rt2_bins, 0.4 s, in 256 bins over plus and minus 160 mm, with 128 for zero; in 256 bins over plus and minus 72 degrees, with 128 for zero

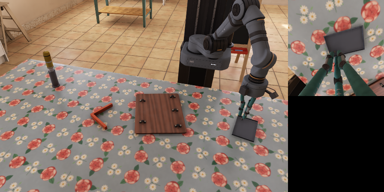R 491 281 46, 0 -1 -100, 96 28 0, 14. Base. Camera 1397 72 766, -76 -25 -60, -30 95 -1

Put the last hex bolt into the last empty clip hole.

0 126 130 128 128 128 123 226 128 128 128
